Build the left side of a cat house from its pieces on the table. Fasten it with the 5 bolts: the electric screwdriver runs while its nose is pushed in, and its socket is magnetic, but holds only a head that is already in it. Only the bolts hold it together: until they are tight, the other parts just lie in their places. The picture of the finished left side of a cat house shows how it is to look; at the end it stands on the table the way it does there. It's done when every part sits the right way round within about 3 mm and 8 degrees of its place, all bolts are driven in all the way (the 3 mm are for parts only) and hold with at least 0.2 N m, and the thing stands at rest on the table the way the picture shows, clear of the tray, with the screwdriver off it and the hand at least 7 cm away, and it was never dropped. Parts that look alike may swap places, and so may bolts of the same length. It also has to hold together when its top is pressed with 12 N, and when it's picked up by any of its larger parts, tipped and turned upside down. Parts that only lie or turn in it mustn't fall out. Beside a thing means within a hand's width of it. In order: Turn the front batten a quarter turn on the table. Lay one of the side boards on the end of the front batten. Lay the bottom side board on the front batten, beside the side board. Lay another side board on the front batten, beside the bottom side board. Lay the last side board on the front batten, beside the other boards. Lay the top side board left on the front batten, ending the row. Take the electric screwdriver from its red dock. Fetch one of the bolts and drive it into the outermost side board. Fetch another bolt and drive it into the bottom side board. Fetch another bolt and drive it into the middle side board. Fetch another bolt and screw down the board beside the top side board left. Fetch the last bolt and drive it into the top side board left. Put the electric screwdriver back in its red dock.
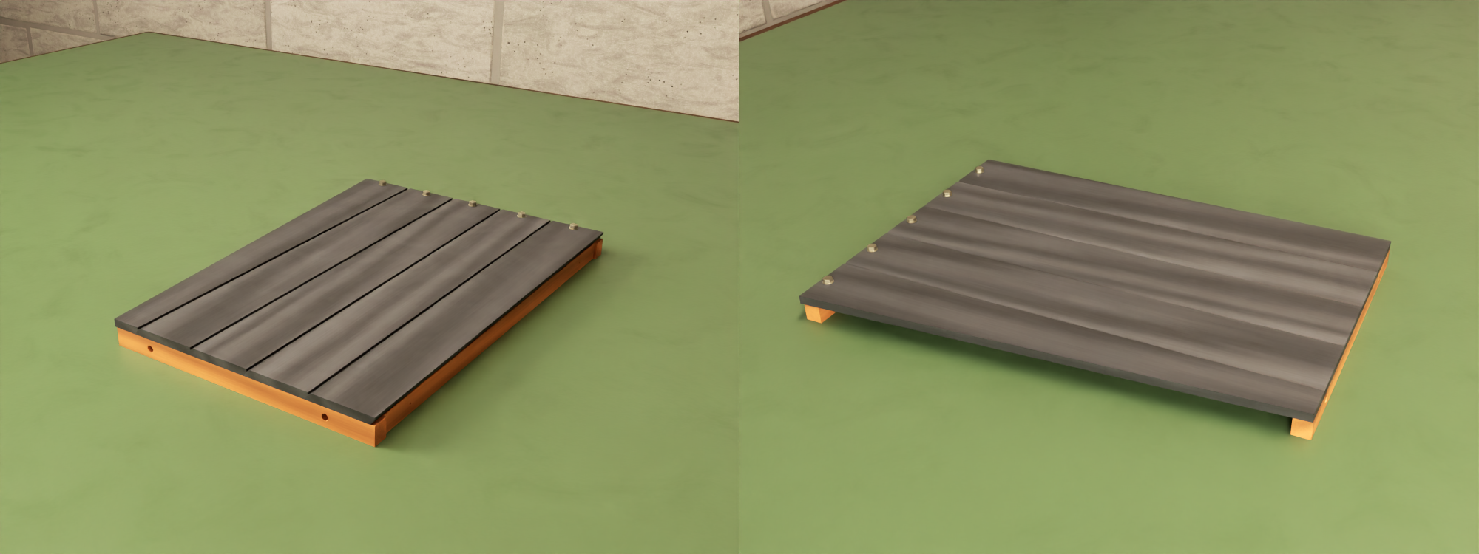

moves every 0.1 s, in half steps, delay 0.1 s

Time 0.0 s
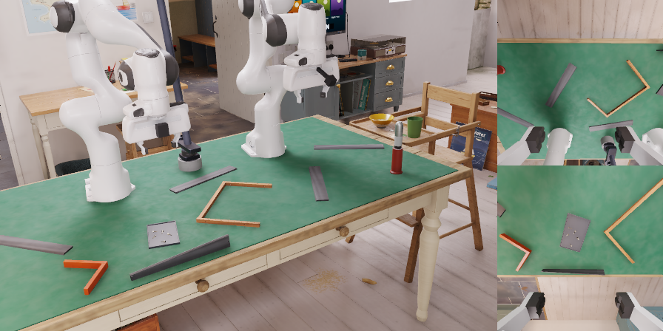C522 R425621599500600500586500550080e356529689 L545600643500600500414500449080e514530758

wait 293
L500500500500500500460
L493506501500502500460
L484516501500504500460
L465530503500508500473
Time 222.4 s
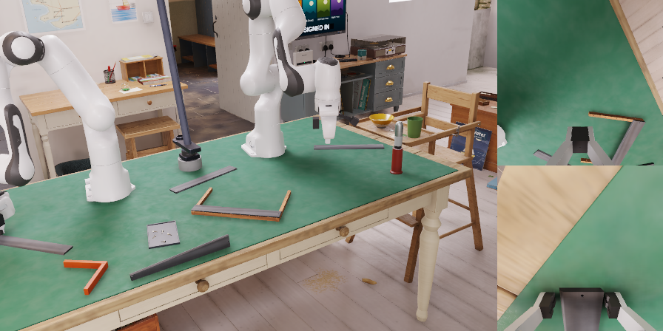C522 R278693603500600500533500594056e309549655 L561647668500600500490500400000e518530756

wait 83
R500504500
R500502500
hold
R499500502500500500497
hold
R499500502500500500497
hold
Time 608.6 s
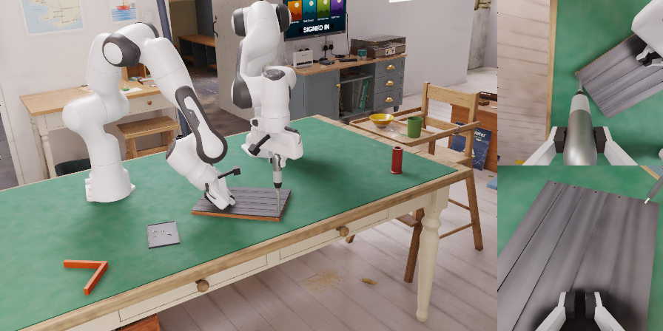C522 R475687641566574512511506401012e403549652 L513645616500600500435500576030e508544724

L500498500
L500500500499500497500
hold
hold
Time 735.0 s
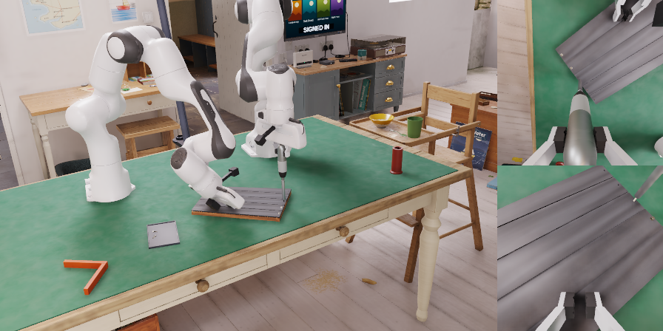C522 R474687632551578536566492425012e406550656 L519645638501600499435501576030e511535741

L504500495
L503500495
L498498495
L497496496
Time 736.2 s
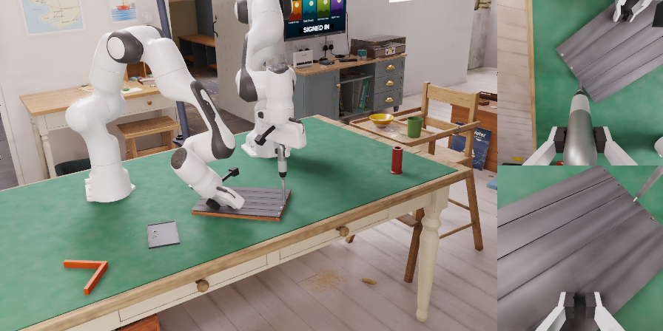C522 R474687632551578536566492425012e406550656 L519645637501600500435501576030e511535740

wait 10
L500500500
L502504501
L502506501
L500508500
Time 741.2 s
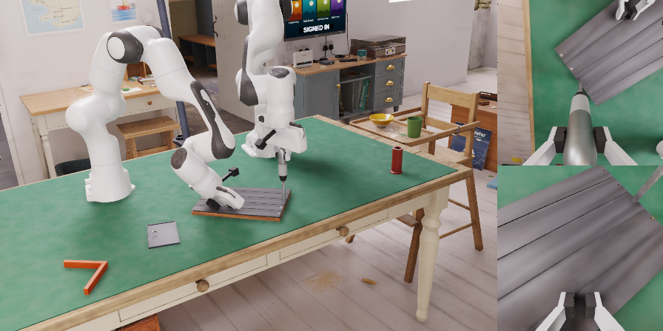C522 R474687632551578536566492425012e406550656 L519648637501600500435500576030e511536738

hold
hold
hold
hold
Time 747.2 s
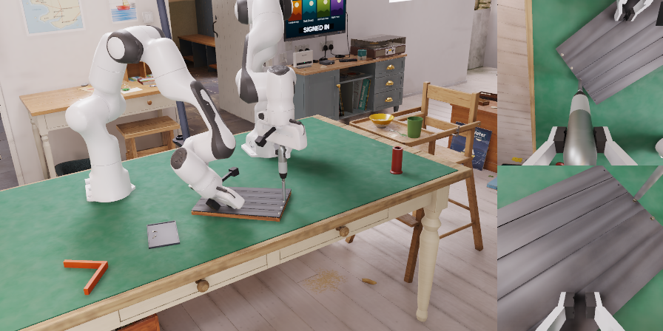C522 R474687632551578536566492425012e406550656 L519645637501600500435501576030e511535740

L499450502
R499496502 L501452498
R497486501497498501500 L502468501
R495472497491488496500 L500484500
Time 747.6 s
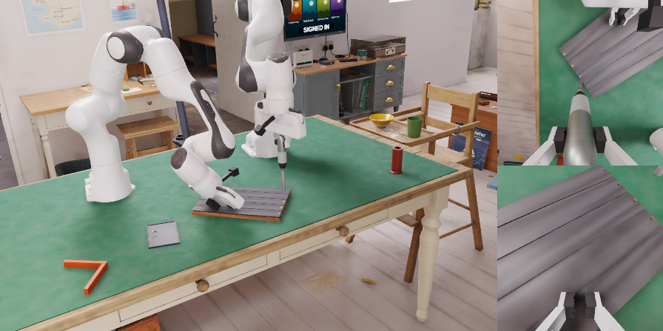C522 R474687632551578536566492425012e406550657 L519636637501600499435501576030e512533745

R490466493484476492500 L500492500
R478476490474462490500 L500498500
R466492492466450488500
R453500495461444488500
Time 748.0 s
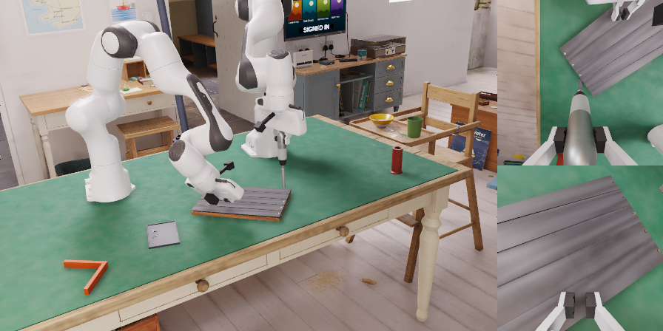C522 R471681631549580535576481438012e402546658 L519634638501600500435501576030e512533746

R446500496462442491500
R441502498463442493500
R438502499463442493500
R435502497463440493500
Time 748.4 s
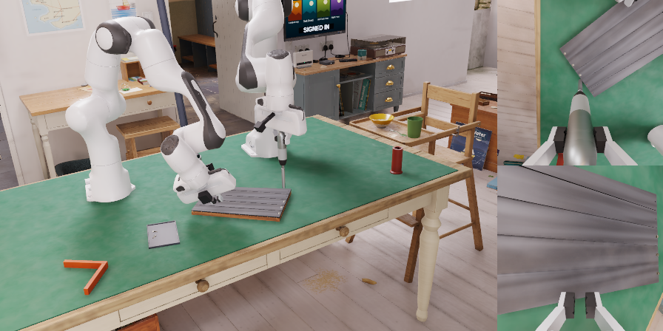C522 R460682629541586531591462483012e397543660 L519634637501600500435501576030e512533746

R433504496464440496500
R432504498468440498500
R429504499469438500500
R431504491470438503500
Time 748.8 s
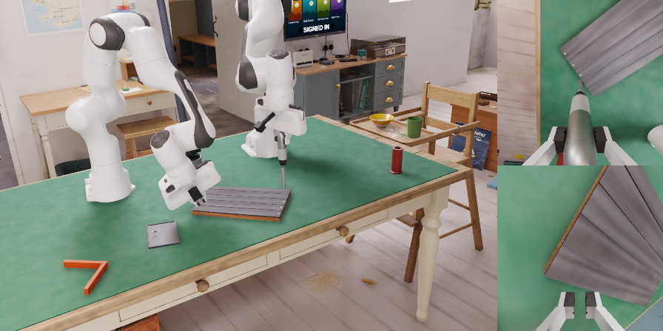C522 R446682629532591524585461535012e392539662 L519634637501600500435501576030e512533746

R434504481471438504500
R437504465475436506500
R440506453478436509500
R446508443480436510500
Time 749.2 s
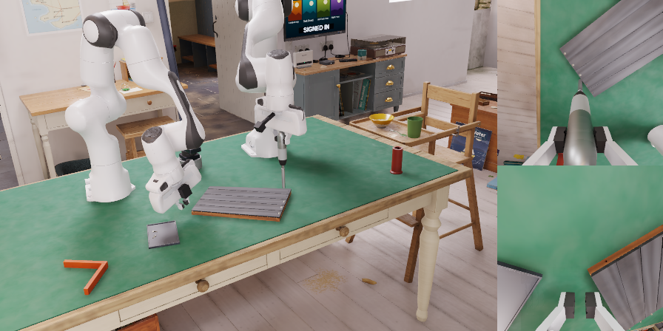C522 R432683625521596517558474577012e388537662 L519634637501600500435501576030e512533746

R447508435480436510500e505506485
R447506430479436512500
R451508432479436512500
R459516442484446510500
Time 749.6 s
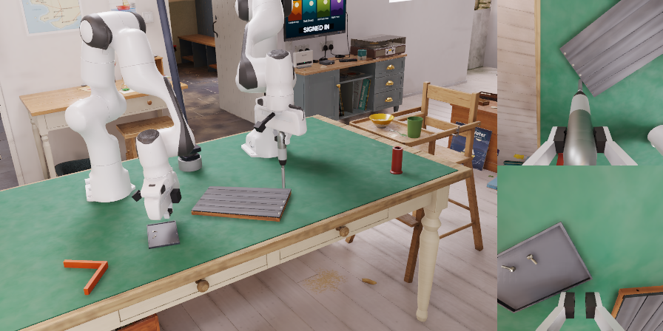C522 R421684611507599509515490598012e388538659 L519634637501600500435501576030e512533746

R468522456488462507500
R482526473491480505500
R492526489
R498518499498500499500
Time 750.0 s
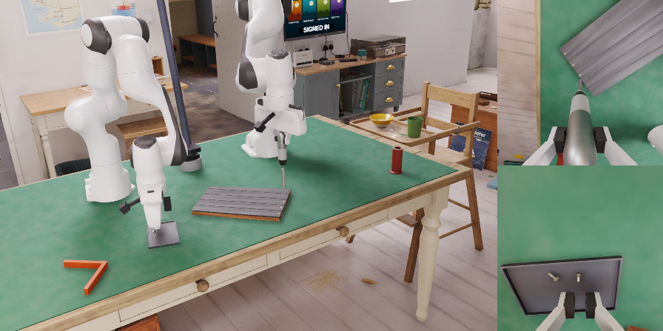C522 R414688602500600500485500599012e391542653 L519634637501600500435501576030e512533746

hold
R500500500500500500500
hold
hold
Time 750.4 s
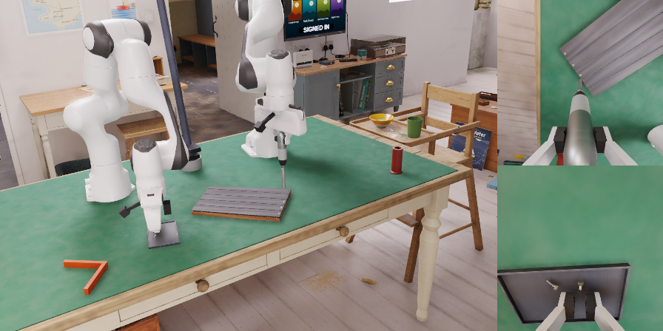C522 R414690601500600500484500599012e393543651 L519634637501600500435501576030e512533746

R502500501
hold
hold
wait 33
R498500499500506500500
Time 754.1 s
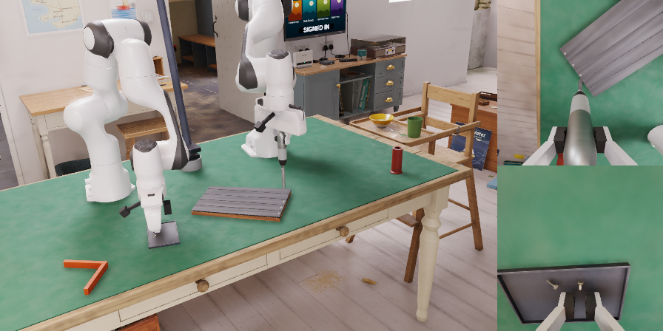C522 R414690601500600500484500599012e393543651 L519634637501600500435501576030e512533746

R498502499500512500500
R500506500500510500500
R499510502500506500500
R497510501
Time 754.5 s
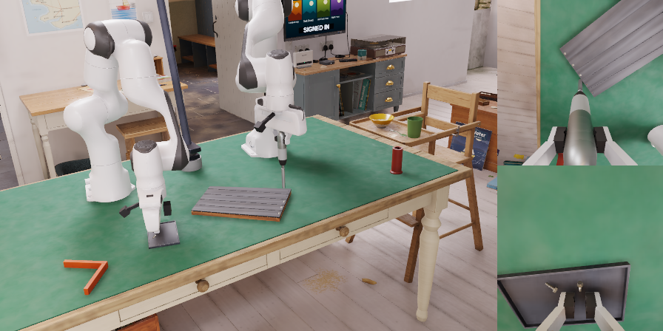C522 R414691601500600500490500600012e393544651 L519634637501600500435501576030e512533746

hold
R501502498
hold
R500502500
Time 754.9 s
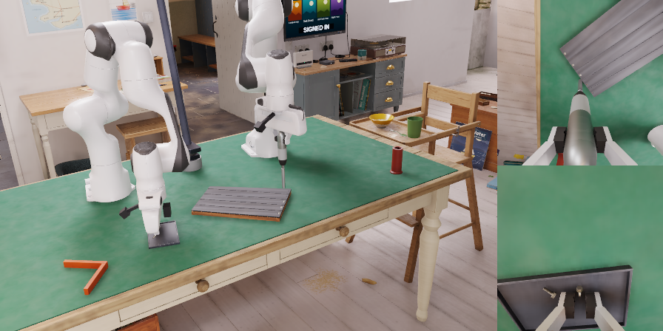C522 R413692601500600500491500600012e394545650 L519634637501600500435501576030e512533746

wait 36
R501502498
hold
hold
hold
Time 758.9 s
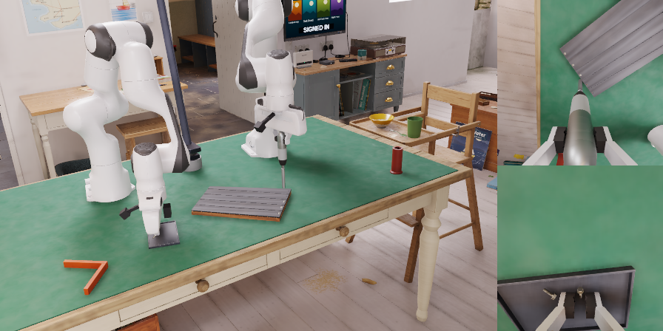C522 R414693601500600500491500600012e394545650 L519634637501600500435501576030e512533746

R500500500500500500488
hold
hold
hold
hold
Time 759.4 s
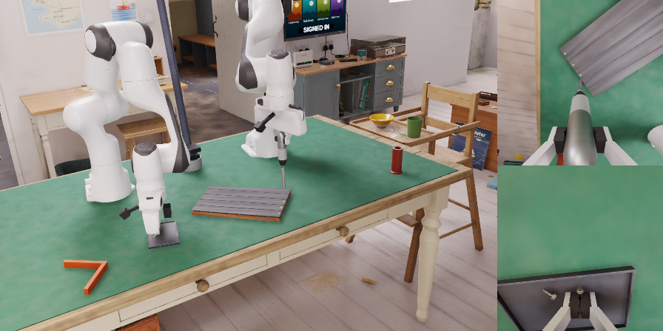C522 R414693601500600500491500600002e394545650 L519634637501600500435501576030e512533746

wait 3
R500498500
R500492500
R500484500
R499474502
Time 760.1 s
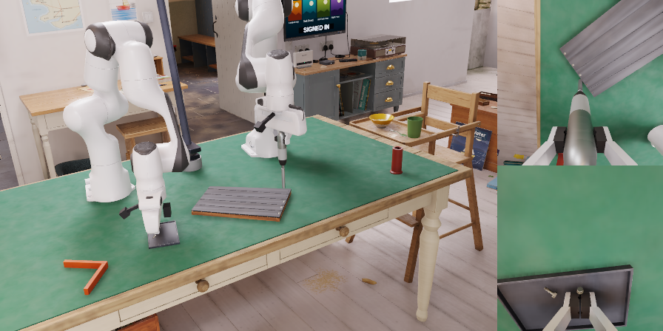C522 R414692601500600500491500600002e394545650 L519634637501600500435501576030e512533746

R499472502
R500476500
R500486500
hold
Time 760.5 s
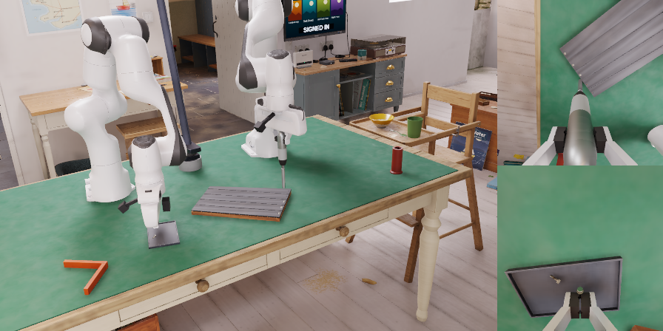C522 R413686601500600500491500600002e391541654 L519634637501600500435501576030e512533746

hold
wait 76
R500496500 L497498501
R501486498 L490496502496502500500
R509474500503504499500 L476492504490506497500
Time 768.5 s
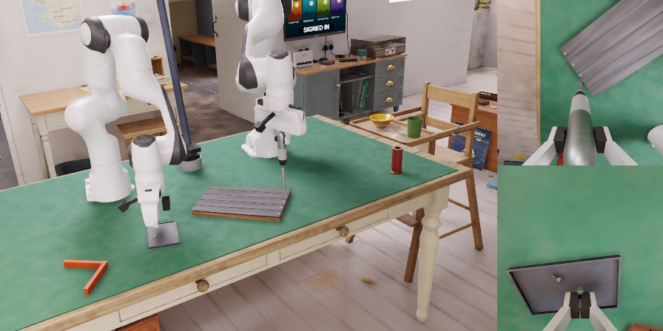C522 R413686601500600500491500600002e390540655 L519634638501600500435501576030e512533746

R526468501508512502500 L459488507483512494500
R548468501516524503500 L442484510478516491500
R575470501527538504500e516504512 L427482514472520489500
R597472502535548506500 L419480516469520487500
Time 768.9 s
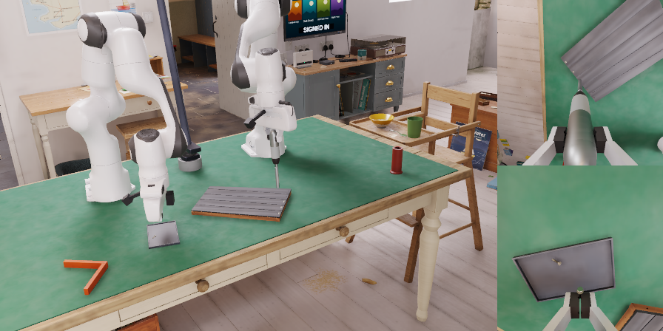C522 R419680602499600506501494600002e387538659 L511632639505599488441512580030e511531752

R607474503539552508500 L423482516470520488500
R608476501540552510500 L438488512476518490500
R608476501538550514500 L458500504485512495500
R607478503539550516500 L474510499490508497500
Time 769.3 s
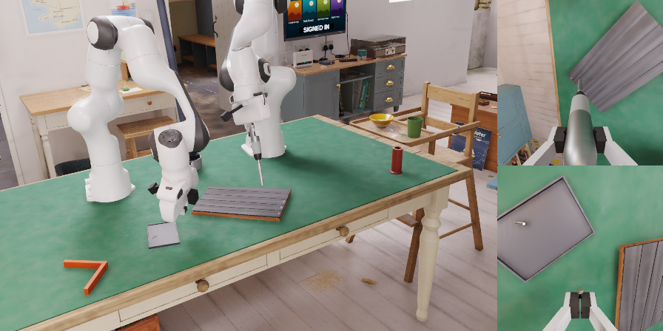C522 R440675602500595532538470588002e396543657 L495628642511594466455535582030e510529761

R609480504541550520500 L489516495
R607486507541548524500 L500516496
R604494519542544527500
R598506532544544532500
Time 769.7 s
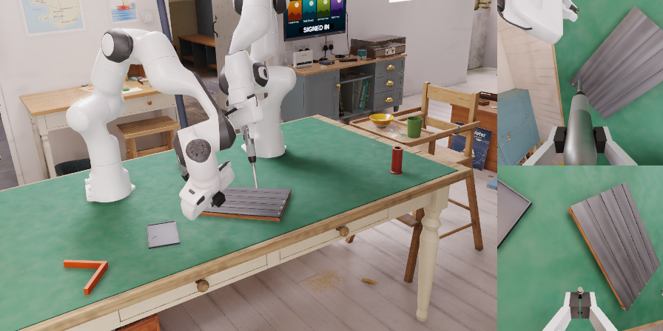C522 R463670603502582557571459557002e407554651 L492631641510592462458539582030e509530759

R592520544545542535500e550584464
R588530553544538537500
R585534559543534536500
R576530554538532532500
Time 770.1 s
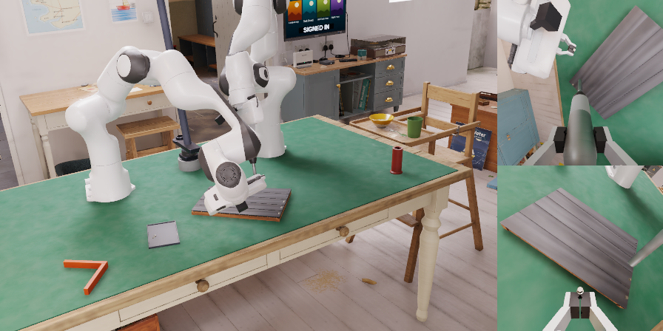C522 R482673612503562578593470521002e417570644 L492631641510592462458539582030e509530758

R561520547532526526500
R543508534523518518500
R523494522512510508500
R509486513
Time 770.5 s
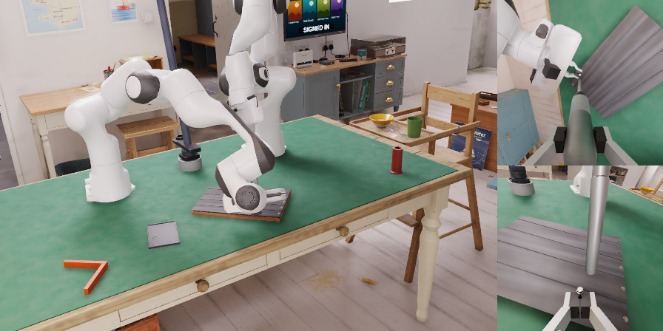C522 R495677622507545589599488499002e421583640 L492631641510592462458539582030e509530758

hold
hold
R498500499
hold
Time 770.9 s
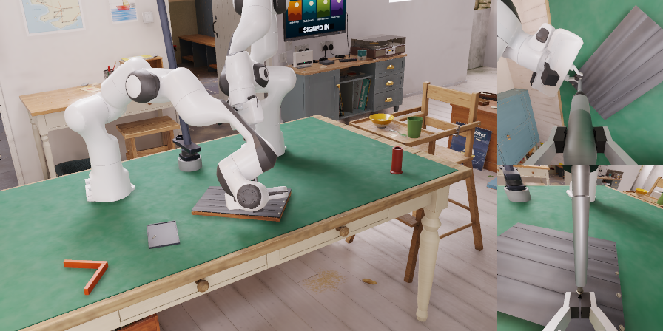C522 R497675624508543590599489497002e421582640 L492631641510592462458539582030e509530758

hold
R500502500
hold
hold
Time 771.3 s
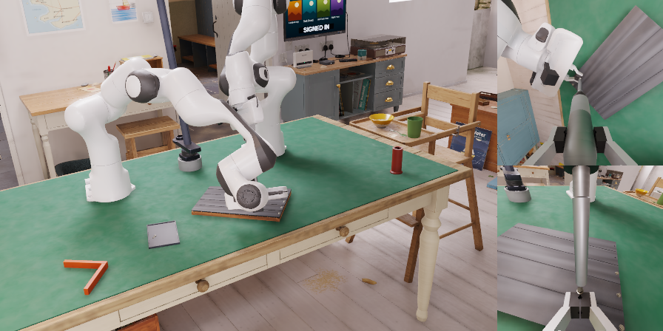C522 R496675624508543590599489496002e421582640 L492631641510592462458539582030e509530758

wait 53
R501496503
R502492505
R502490505
R500492504
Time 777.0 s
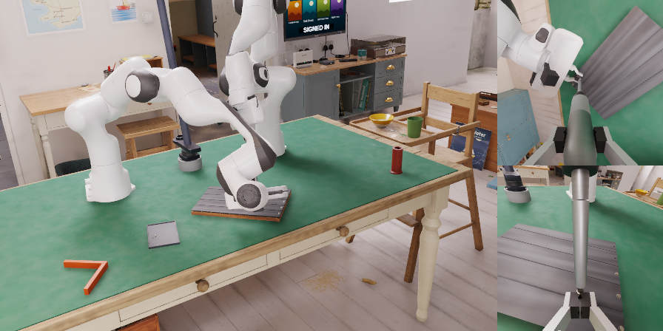C522 R497674624508543590599489496002e421581641 L492631641510592462458539582030e509530758

R499492502
R501494503
R501494503
R500492504
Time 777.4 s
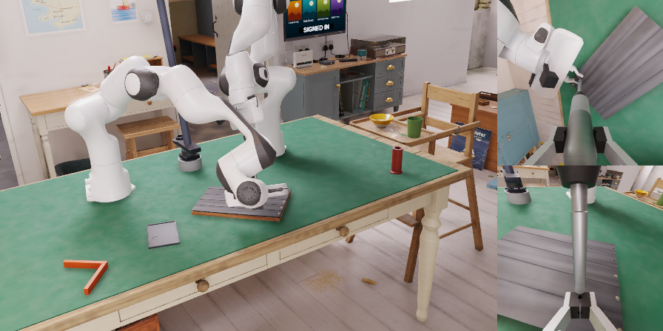C522 R497673625508543590599489496002e421580641 L492631641510592462458539582030e509530759

R500490504
R499490506
R501490507
R503488508
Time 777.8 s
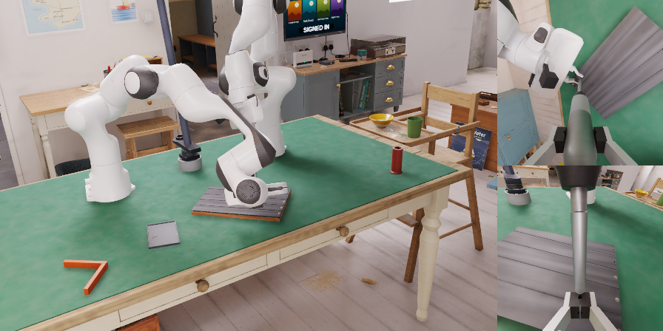C522 R496672625508543590599489496002e421579641 L492631641510592462458538582030e509530759

hold
R502492505
R503494504
R504498502
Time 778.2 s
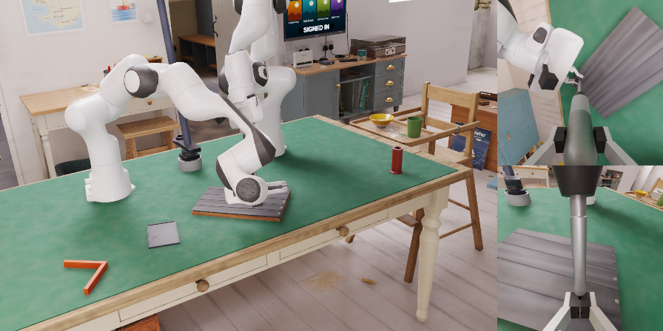C522 R496671626508544590599489496002e420578642 L492631641510592462458538582030e509530759

R503500499
R501502498
R501504498e505506503
R501506498
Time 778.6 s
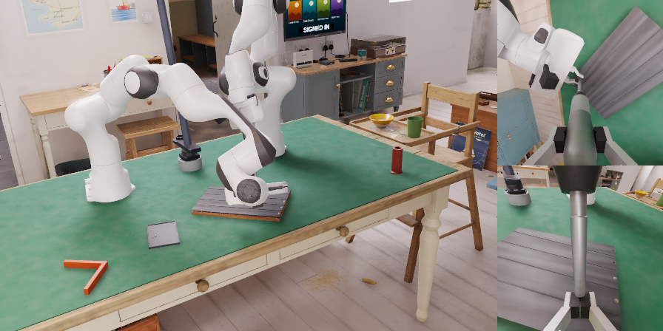C522 R497672625508543590599489496001e421579641 L492631641511592461458539582030e509530759

R499506497
R500502496500502500500
hold
hold
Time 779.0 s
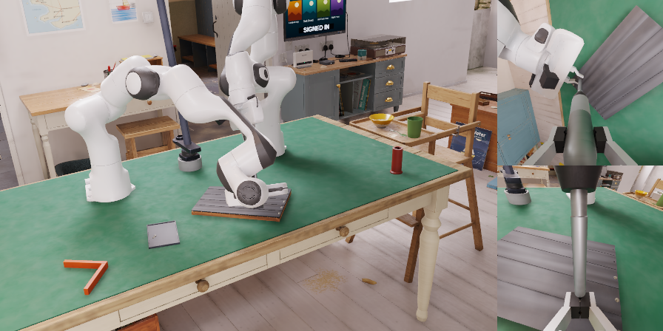C522 R497673625508543590599488496001e421580642 L492632641510592461458539582030e509530758

hold
hold
hold
hold
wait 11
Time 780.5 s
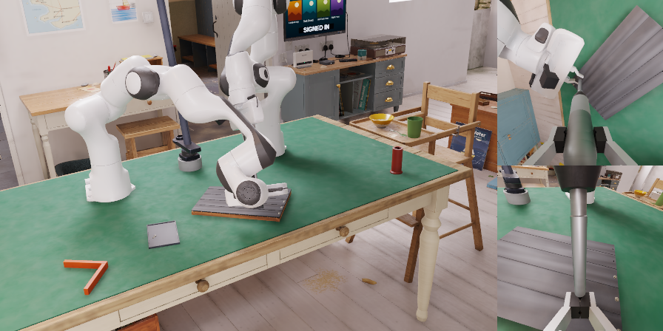C522 R497673625509543590599488496001e421579642 L492631641510592461458539582030e509530758

hold
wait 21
R500498500
hold
R500496500
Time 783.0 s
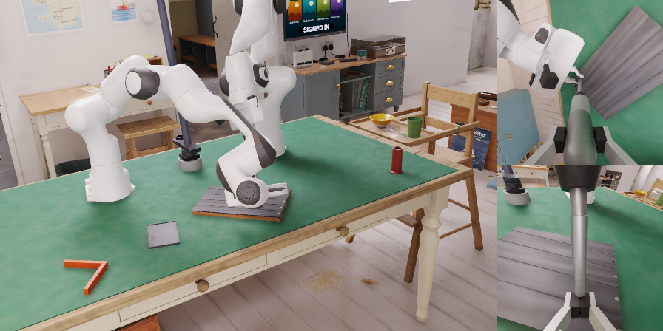C522 R497673625509543590599488496001e421579642 L492631641510592461458539582030e509530758

R499498502500500500514
R500498500500500500511
R500500500
hold
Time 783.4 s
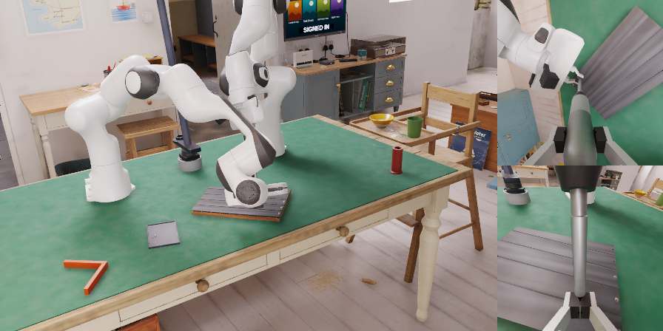C522 R497672625509543590599488496009e421579642 L492631641510592462458539582030e509530759

hold
hold
R501500498 L500496500
R498500490 L498490504
R495500482 L499484506
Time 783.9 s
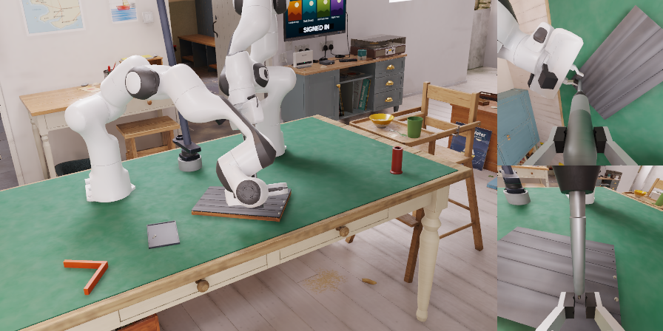C522 R497672625509543590599488496012e421579642 L492631641510592462458539582030e509530758

R492502485496508500500 L507484508502494501500
R487506498488516501500 L520492510506486505500
R475510515479530503500 L540504510514476509500
R464516525471542506500 L559512511519468511500
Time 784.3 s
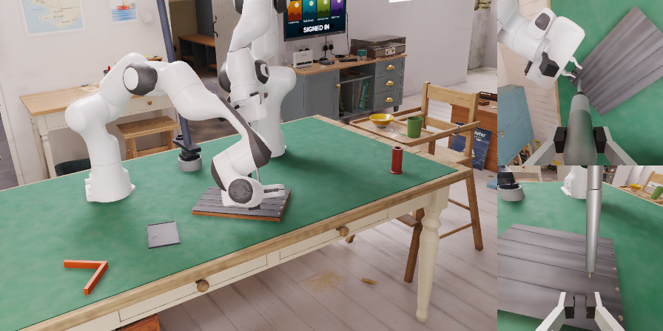C522 R495673623516548586599488488012e420576642 L495629643510593466451535580030e510529761

R452516530463550507500 L576518512524458514500
R448518535461552508500 L585518512527452518500
R449518531463548509500e460426574 L584518514527452518500
R457520526467542509500 L575516514524458514500
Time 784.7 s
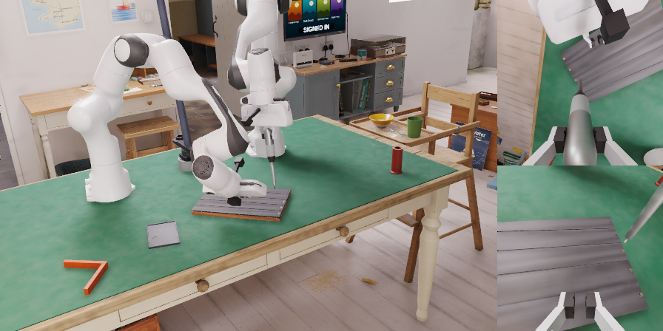C522 R485677629541567562589486457012e412556656 L511633646506599487425513565030e511530758

R472528516479526507500 L555524511518470509500
R488536507489512504500 L534528508511480505500
R496534503 L516528503
R499522502 L504520500502498501500
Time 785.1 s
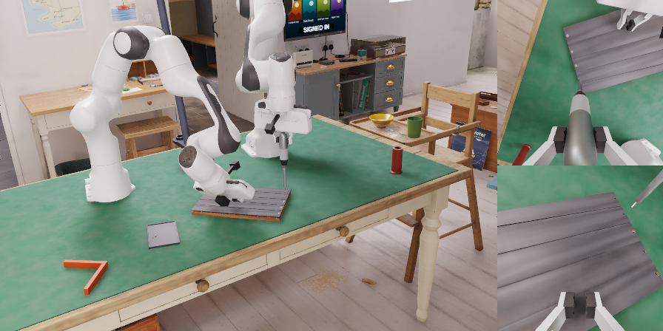C522 R479683632548576544581482444012e409551663 L521639648501600499413501549030e513531753

R500514500 L500512500
R501508503
R501504503
hold
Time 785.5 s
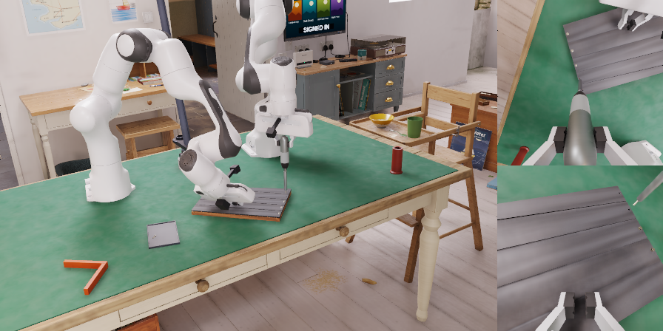C522 R479686632547576544581482444012e411553663 L521641648500600500413500549030e513531751

R500502500
hold
R500502500
hold
hold
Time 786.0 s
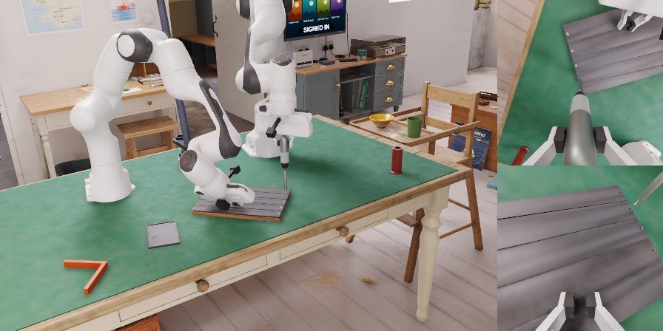C522 R479686633547576544581482444012e412553663 L521641648500600500413500549030e513531751

R500500500
R500502500
hold
R500504500
hold
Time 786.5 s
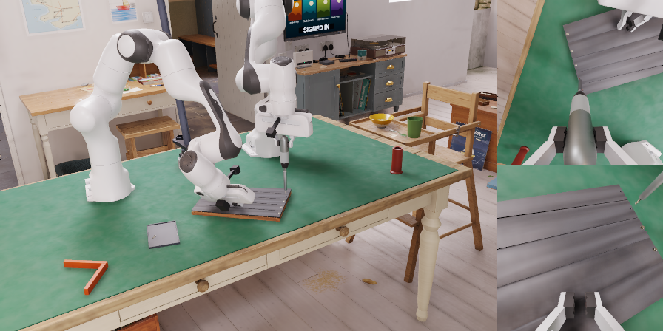C522 R479687633547576544581482444012e412553663 L521641648500600500413500549030e513531751

hold
R500504500
hold
hold
